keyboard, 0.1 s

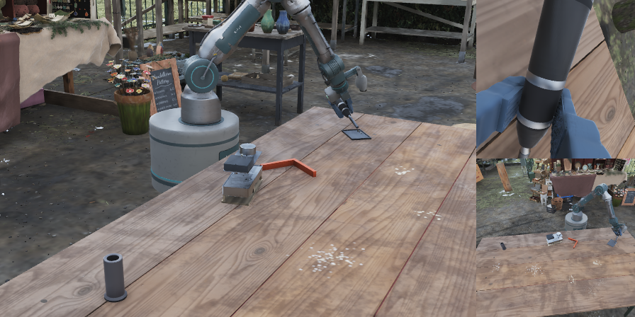R 458 644 2339, 40 81 44, 87 -49 11, 30. Base. Camera 703, 0 34 94, 100 -1 0

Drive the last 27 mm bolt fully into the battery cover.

> x30
